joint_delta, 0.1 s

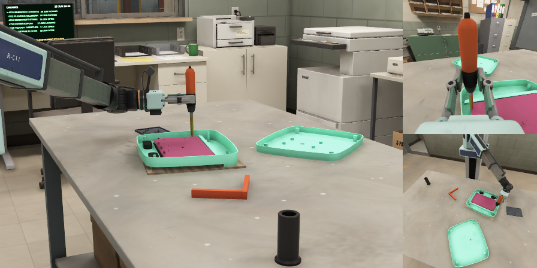R joints -46 71 156 156 -99 -69 -71, 765 440 152, 93 -36 1, -36 -93 4, 29. Torso joints 675. Base. Camera 56 -1239 473, 40 89 -23, 91 -41 -1

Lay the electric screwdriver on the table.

R500501499499506500493471 B500500500
